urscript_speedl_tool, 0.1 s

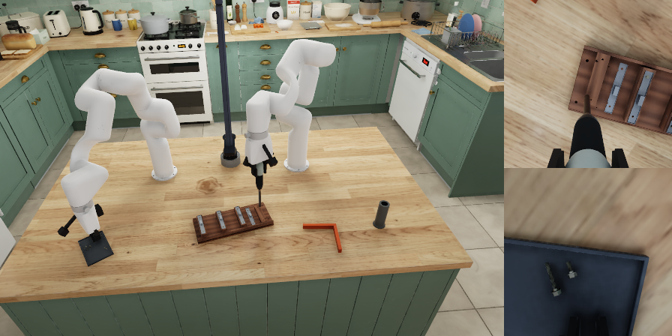R -649 996 929, -1 100 -1, -68 0 73, 11. L 4 795 1065, 1 100 -3, -84 -1 -54, 34. Camera 1028, -2 60 80, 100 3 0

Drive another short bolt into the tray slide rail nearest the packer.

speedl(in_tool([0.000, 0.000, 0.000, 0.00, 0.00, 0.00]), a=5) # right
rq_move(223) # right
speedl(in_tool([0.000, 0.000, 0.000, 0.00, 0.00, 0.00]), a=5) # left
rq_move(255) # left
